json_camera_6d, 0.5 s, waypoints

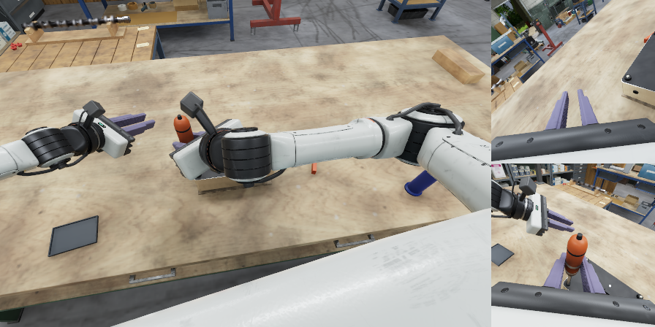R -137 -49 508, -53 -14 83, 75 -54 38, 32. L -288 -123 637, 29 -36 89, 81 59 -3, 22. Base. Head -16 55. Camera 1356, 0 -58 -81
{"right": {"position": [-0.137, -0.049, 0.508], "rotation": [-0.399, -0.826, -0.398, 0.746, -0.545, 0.384], "gripper": 0.032}, "left": {"position": [-0.288, -0.123, 0.637], "rotation": [0.512, -0.723, -0.464, 0.808, 0.588, -0.025], "gripper": 0.022}, "base": [0.000, 0.000, 0.000], "head": [-0.280, 0.953]}

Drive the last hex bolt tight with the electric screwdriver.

{"right": {"position": [-0.137, -0.053, 0.502], "rotation": [-0.400, -0.828, -0.393, 0.746, -0.544, 0.385], "gripper": 0.000}, "left": {"position": [-0.288, -0.123, 0.638], "rotation": [0.511, -0.724, -0.463, 0.808, 0.588, -0.026], "gripper": 0.022}, "base": [0.000, 0.000, 0.000], "head": [-0.279, 0.953]}
